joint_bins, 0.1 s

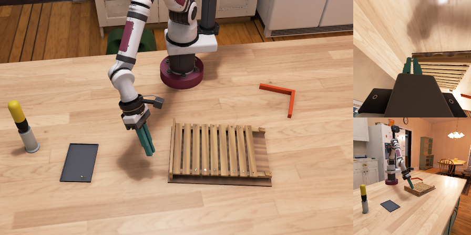R joints 31 37 100 27 45 45, 442 -158 107, 35 24 -90, -85 48 -21, 6. Camera 1131 -171 995, -67 9 -74, 13 99 0

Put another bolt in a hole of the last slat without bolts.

112 124 130 109 120 152 14
